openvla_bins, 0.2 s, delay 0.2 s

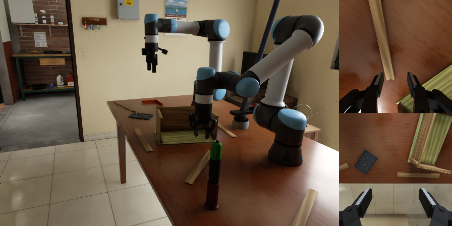R -104 -252 1410, -2 95 32, 37 30 -88, 85. L 148 93 1120, -2 95 32, -82 -20 53, 46. Camera 561, 2 -95 -31

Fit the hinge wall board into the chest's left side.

128 128 128 128 128 128 254 134 150 133 128 119 126 139
